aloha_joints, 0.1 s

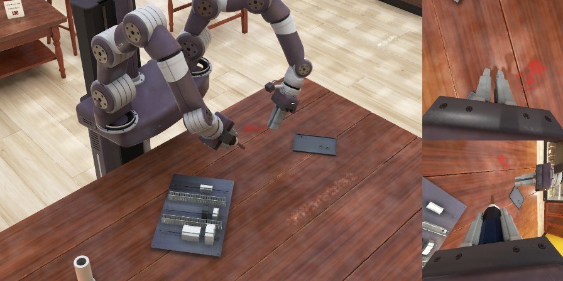R joints 0 8 30 111 61 50 -41, 373 -37 199, 0 67 -74, 14 73 66, 32. L joints 21 20 44 89 28 48 8, 374 229 86, -12 -43 -90, -81 57 -16, 13. Torso joints 660. Base. Camera 1071 -1062 1218, -46 62 -64, 80 60 1
[0.373, 0.349, 0.763, 1.552, 0.495, 0.838, 0.147, 0.14, -0.004, 0.146, 0.530, 1.945, 1.069, 0.877, -0.715, 0.34, 0.660, 0.000, 0.000, 0.000]

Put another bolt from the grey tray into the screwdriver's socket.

[0.365, 0.364, 0.764, 1.521, 0.473, 0.838, 0.033, 0.14, 0.039, 0.217, 0.436, 1.866, 0.818, 0.893, -0.525, 0.00, 0.660, 0.000, 0.000, 0.000]
